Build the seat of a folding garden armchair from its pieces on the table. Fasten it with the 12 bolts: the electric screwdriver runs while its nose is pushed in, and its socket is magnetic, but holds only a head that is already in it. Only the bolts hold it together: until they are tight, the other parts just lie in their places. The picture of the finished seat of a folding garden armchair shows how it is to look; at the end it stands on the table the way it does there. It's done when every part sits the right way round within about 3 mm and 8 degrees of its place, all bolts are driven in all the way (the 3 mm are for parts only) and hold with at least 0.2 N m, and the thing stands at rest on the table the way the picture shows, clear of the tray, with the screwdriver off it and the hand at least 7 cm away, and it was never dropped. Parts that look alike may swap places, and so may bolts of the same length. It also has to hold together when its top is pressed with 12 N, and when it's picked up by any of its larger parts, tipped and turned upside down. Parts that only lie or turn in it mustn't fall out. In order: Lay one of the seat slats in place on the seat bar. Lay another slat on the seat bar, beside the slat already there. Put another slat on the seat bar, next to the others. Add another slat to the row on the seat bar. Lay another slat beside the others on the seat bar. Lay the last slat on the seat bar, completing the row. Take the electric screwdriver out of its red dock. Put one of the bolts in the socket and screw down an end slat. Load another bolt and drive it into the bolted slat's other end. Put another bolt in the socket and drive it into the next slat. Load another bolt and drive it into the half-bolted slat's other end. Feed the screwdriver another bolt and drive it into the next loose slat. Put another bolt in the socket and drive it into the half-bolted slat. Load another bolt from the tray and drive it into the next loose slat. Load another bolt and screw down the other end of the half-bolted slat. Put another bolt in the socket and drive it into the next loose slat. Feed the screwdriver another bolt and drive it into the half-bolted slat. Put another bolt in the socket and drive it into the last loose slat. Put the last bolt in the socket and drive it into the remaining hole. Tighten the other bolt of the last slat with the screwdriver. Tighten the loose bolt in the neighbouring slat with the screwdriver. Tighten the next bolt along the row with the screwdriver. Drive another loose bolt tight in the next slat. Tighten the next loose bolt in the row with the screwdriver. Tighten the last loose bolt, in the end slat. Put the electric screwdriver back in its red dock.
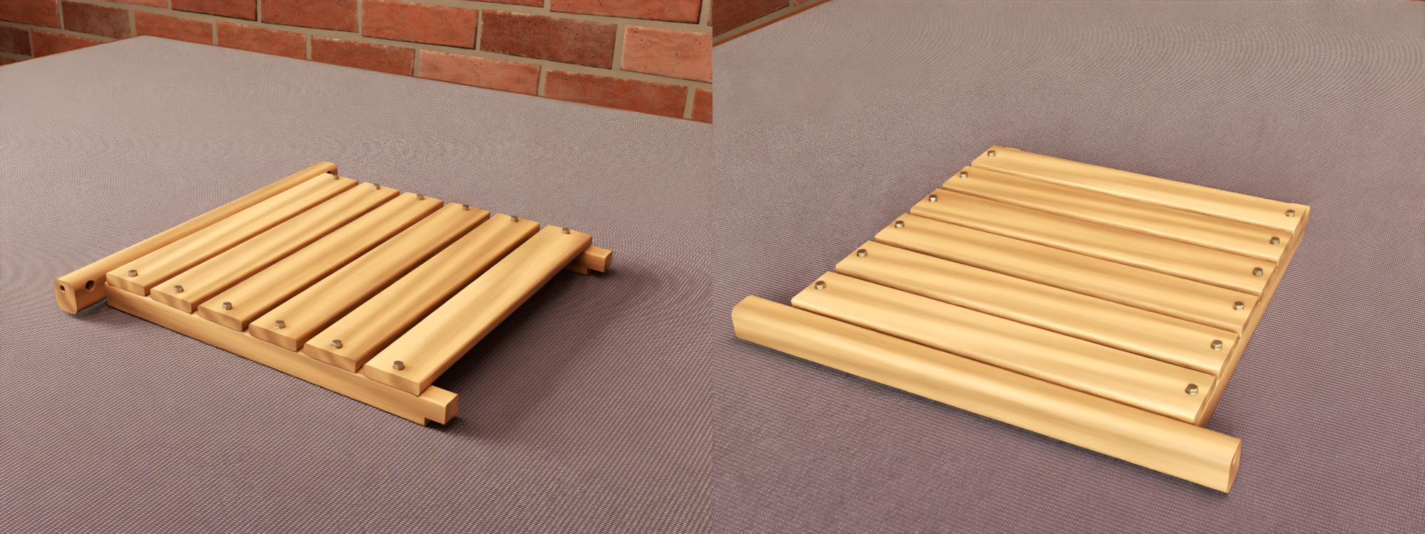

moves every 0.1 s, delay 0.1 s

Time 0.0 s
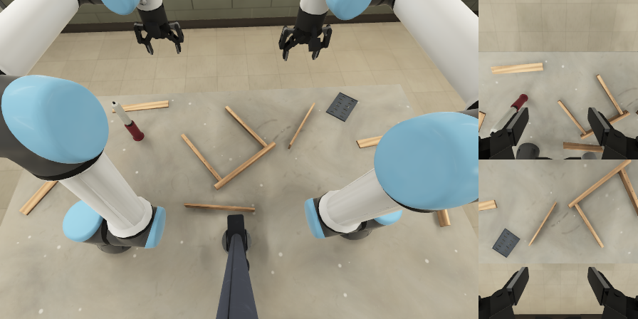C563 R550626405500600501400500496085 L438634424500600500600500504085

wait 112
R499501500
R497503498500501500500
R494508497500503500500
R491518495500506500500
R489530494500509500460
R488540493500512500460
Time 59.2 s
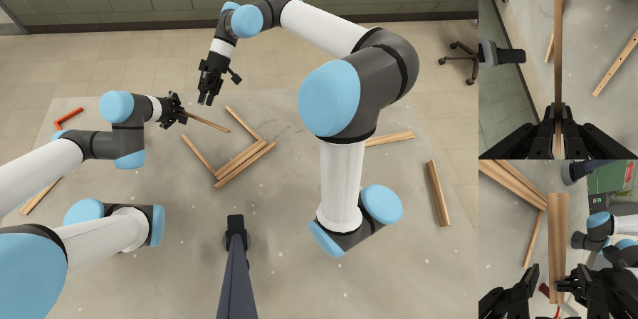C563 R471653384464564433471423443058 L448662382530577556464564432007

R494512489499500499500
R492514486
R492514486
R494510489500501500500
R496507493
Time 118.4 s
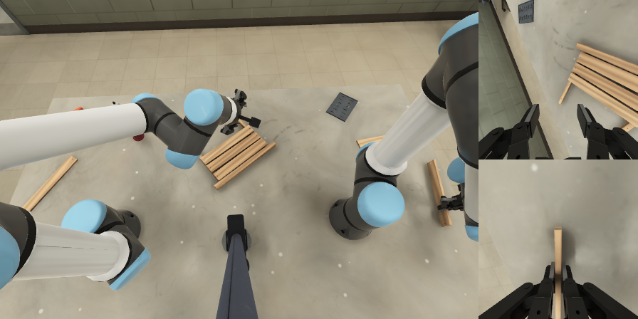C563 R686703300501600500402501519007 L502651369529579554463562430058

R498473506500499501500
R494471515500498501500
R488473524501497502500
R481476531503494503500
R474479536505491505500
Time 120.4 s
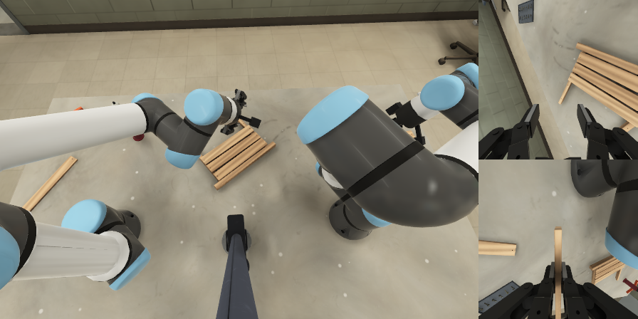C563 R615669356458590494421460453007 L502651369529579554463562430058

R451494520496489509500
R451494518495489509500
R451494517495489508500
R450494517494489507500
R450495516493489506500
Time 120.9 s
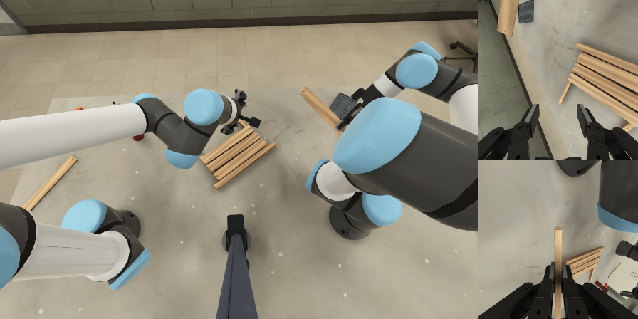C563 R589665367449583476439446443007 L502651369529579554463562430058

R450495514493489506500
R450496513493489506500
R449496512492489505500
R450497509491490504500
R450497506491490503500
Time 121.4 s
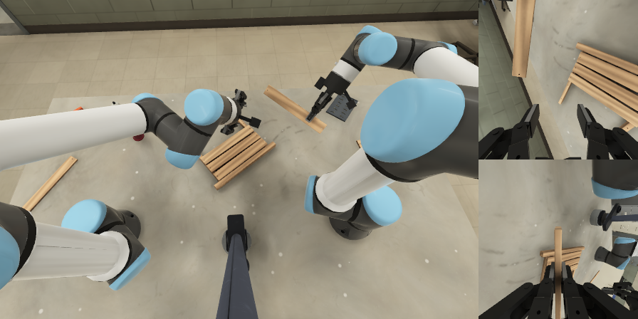C563 R562663374451574454456433440007 L502651369529579554463562430058

R449497503491489502500
R448498499492490502500
R450500495492491501500
R454501490493493501500
R461501487495495501500
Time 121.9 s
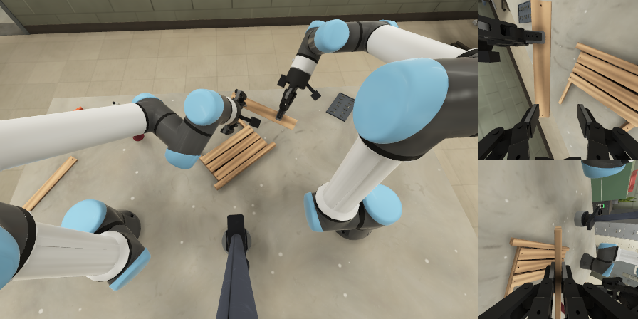C563 R535662374461565434469424444007 L502651369529579554463562430058

R473501490
R485501493
hold
hold
hold
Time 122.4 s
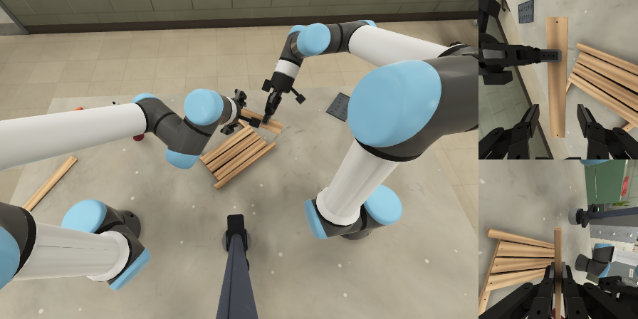C563 R524662370463562431471422445007 L502651369529579554463562430058

hold
R499500500
hold
R500500500
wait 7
L501502502
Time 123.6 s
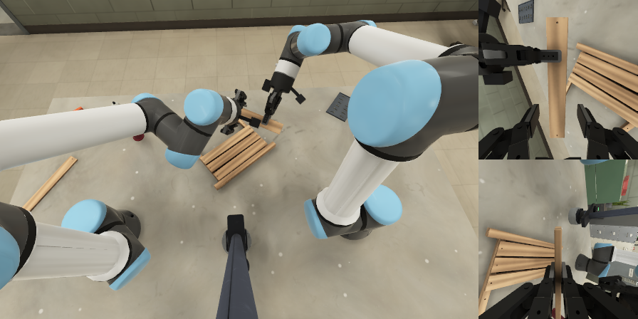C563 R524662370462562431471422445007 L502651369529579554463562430058

L503507505
L506512509
L508516512500500501500
L508517512
L507513510
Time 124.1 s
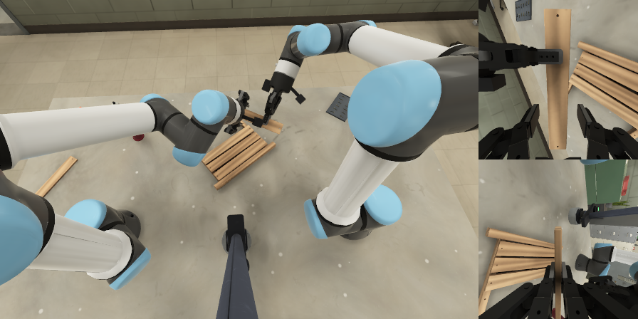C563 R524662370463562431471422445007 L504657374528579554462561430058

L504509507
L503506504
L502505503
L501503502
L500502501
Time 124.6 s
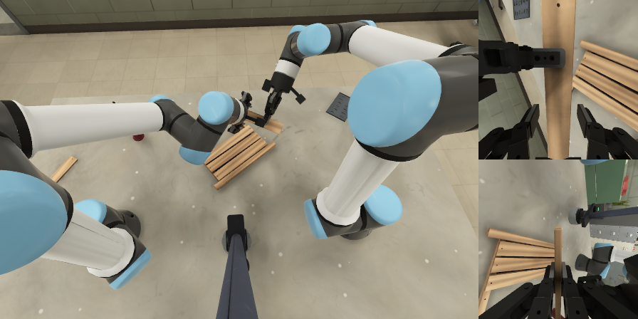C563 R524662370462562431471422445007 L506661377528579554462561430058

hold
hold
L500500500500500500460
L500500500500500500460
L500500500500500500460
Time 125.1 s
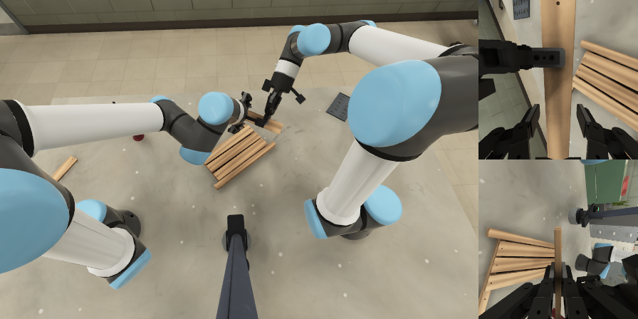C563 R524662370462562431471422445007 L506661377528579554463561430044

R500500500 L500500500500500500490
L500500500500500500490
L500500500500500500490
hold
hold
hold
hold
hold
R500500500500499500500
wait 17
R500500500500500500522
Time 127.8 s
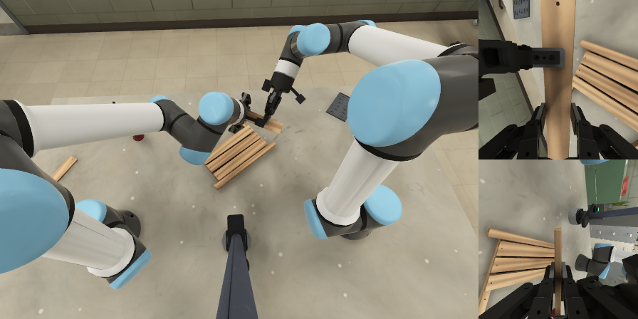C563 R524662370463562431471422445007 L506661377528579554463561430037

hold
hold
hold
hold
R500499501
R501499502
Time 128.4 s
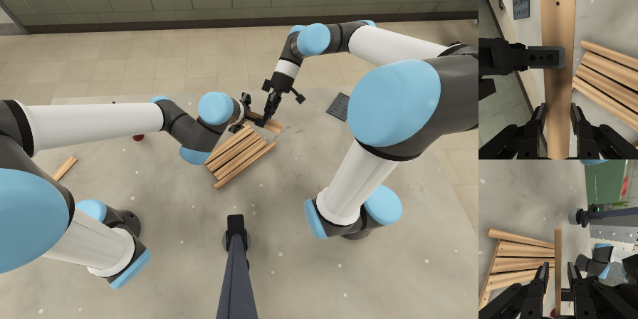C563 R524662370463562431471422445029 L506661377528579554463561430037

R503495506
R506490512
R510484517
R514481520 L499499501
R520481518500499501500 L496497502498498499500
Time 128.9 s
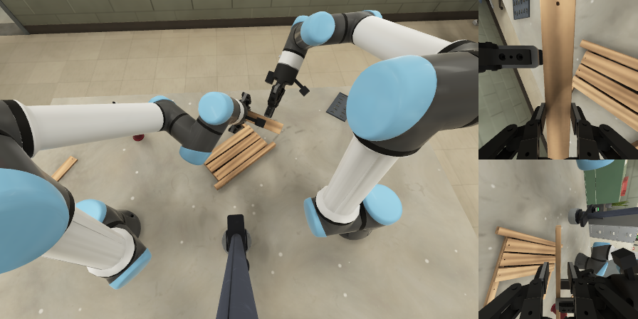C563 R528656376463562431471422445029 L506661377528579554462561430037

R528482513502499502500 L490496503495495499500
R536486507505499503500 L483500504491489498500
R543491503508498504500 L476505506486483498500
R547497500511497505500 L472513507483479498500
R549501500513497505500 L471518508482477498500
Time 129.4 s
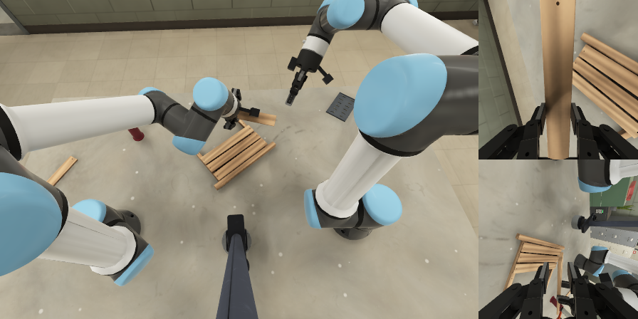C563 R544649380461566436475425438029 L499662379522585547476552418037

R550505500513497505500 L473523507483475498500
R550507500513496504529 L474526506483474499500
R550508500514496502500 L476529506483474499500
R550509500514496501500 L477530506484474500500
R550510500514495501500 L480531505485474501500
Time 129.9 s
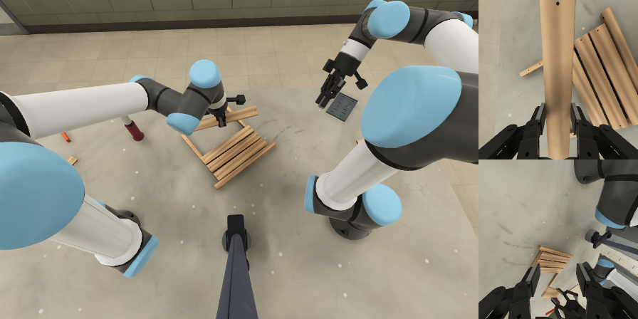C563 R574652380458577453486443419059 L484677383507597522526519405037

R550511500514495500500 L483531504485475501500
R550512500514495499500 L486531503488479501500
R549513500514495498500 L489529502491484501500
R549514501513494497500 L494524502495490501500
R549514501513494495500 L497519501
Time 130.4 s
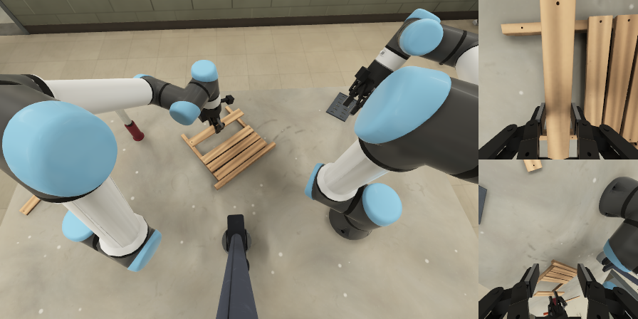C563 R601658379461587470494465406058 L476693385500600501560500420037

R549515501513494494500 L498514500500499500500
R548515501513493494500 L499508500
R548516501512493493500 L500505500
R548517500511494491500
R548520500510493490500
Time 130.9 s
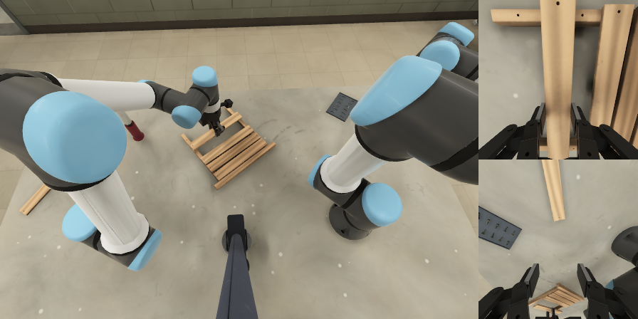C563 R627666379472595487503487401058 L475699385500600500562500422037

R548521500509493489500
R547523500508493489500
R546524500506493488500
R543525500505494488500
R537525501504495490500
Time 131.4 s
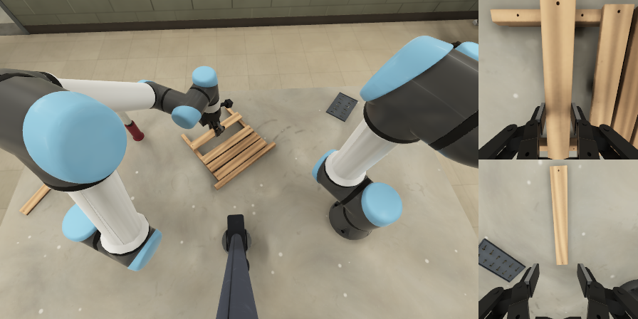C563 R651677379489599497513499401058 L475699385500600500562500421037

R529523501502497492500
R519517501501498495500
R509510500501499497500
R503504500
hold
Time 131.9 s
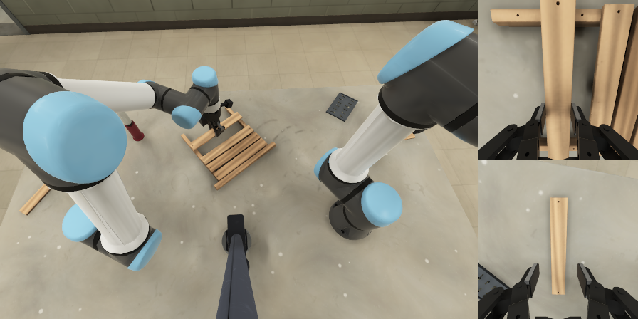C563 R664687379500600500519500402058 L475699385500600500562500421037

hold
hold
hold
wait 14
L501502498
L503504497
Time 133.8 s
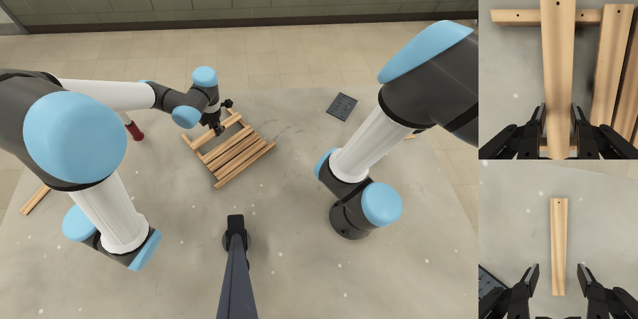C563 R664687379500600500519500402058 L475699385500600500562500421037

L504507495500500501500
L505508495
L504506496
L503503497
L502502498
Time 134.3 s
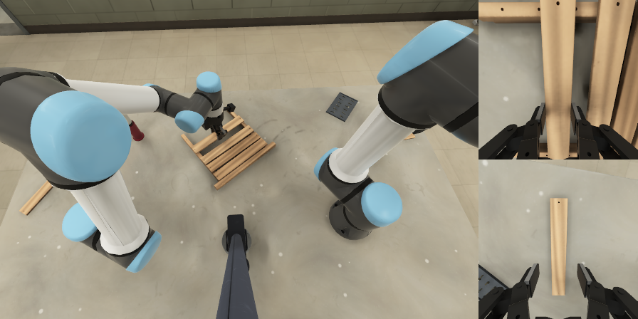C563 R664687379500600500519500402058 L477702383499600500562500422037

hold
L501501499499500500500
L501501499
hold
L500500500500500500514
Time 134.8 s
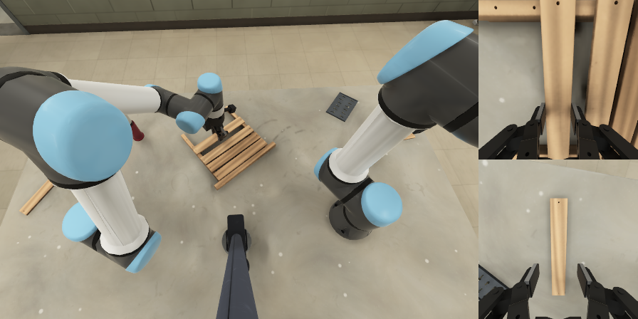C563 R664687379500600500519500402058 L478703382499600499562500422037

L500500500500500500508
hold
hold
hold
L500497500
L500494500500501500500
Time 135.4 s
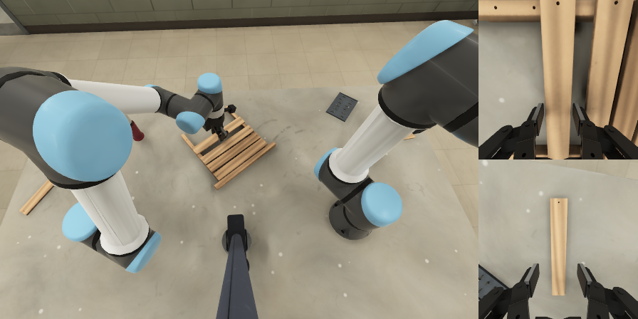C563 R664687379500600500519500402058 L478703382499600499562500422045

L499492501500505500500
L499492502500511500500
L498494504500520500500
L498497505500527500500
L497500506500531500500
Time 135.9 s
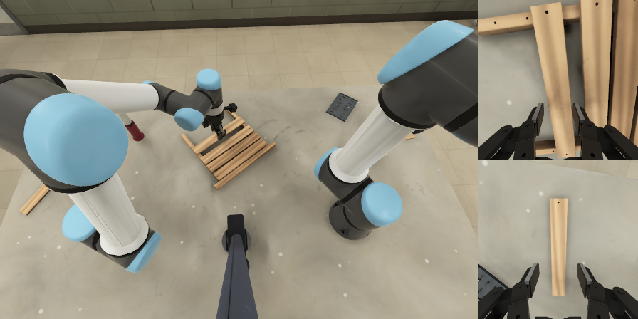C563 R664687379500600501519500402058 L477699383499600499547500412045

L497501506500532500540
L498500506500532500500
L498500506500532500500
L497502507500532500500
L497503507500532499500
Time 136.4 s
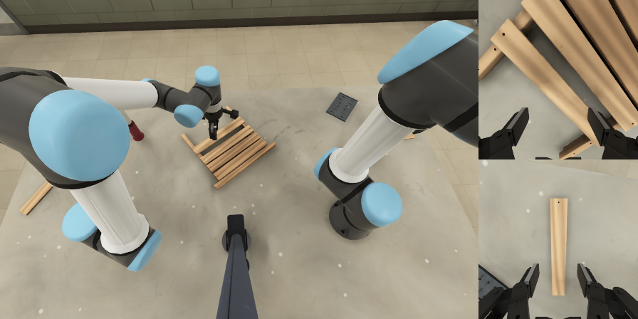C563 R664687379500600500519500402058 L476699386499600499489499401085

L497503506500532499500
L497502506501532500500
L497503506501530500500
L498504505500527500500
L499507502500519500500
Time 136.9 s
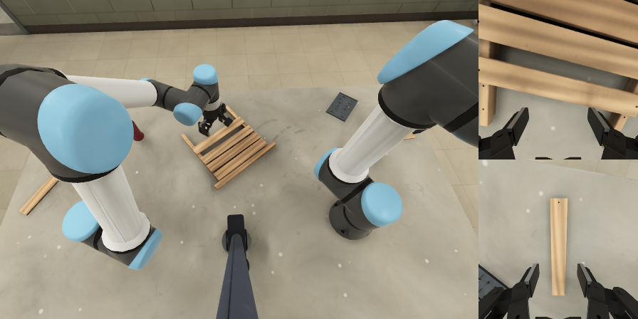C563 R664687379500600501519500402058 L475700390500600500439500421085

L500509500500510500500
L501509499
L502506498
L503503497
L503501497
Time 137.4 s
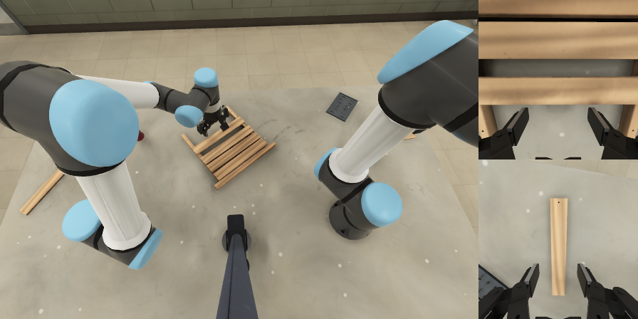C563 R664687379500600500519500402058 L475705390500600500422500438085

L502500497
L502500497
L503500497
L503500497
L502500497
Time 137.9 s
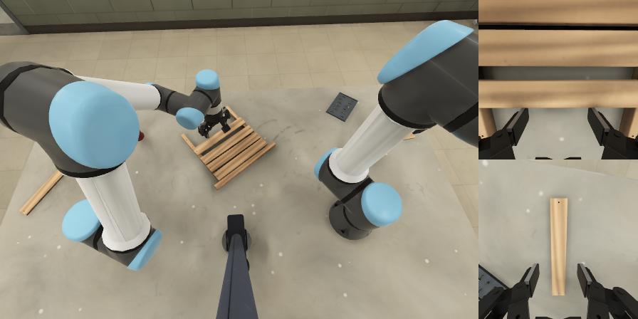C563 R664687379500600500519500402058 L476705389500600500422500438085

L502500498
L502500498
hold
hold
L500500500
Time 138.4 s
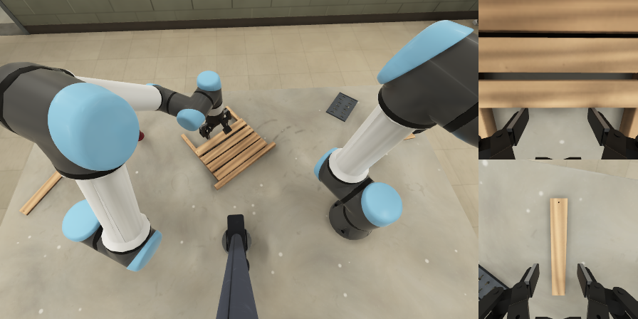C563 R664687379500600501519500402058 L477705387500600500422500438085

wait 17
L501500499
hold
hold
L501500499
hold
L501500499
hold
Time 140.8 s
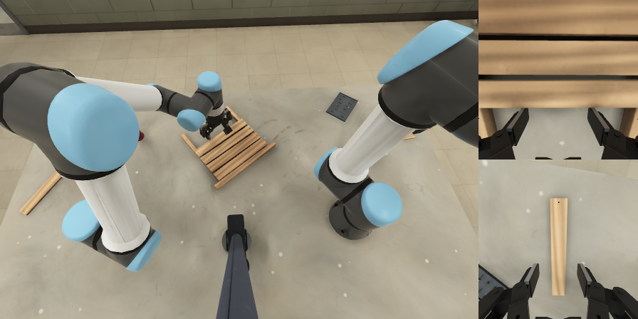C563 R664687379500600500519500402058 L478705387500600500422500438085

L501500499500501500500
hold
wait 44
R500504500 L499499500
R500512500 L499498501
R499522499 L498494502
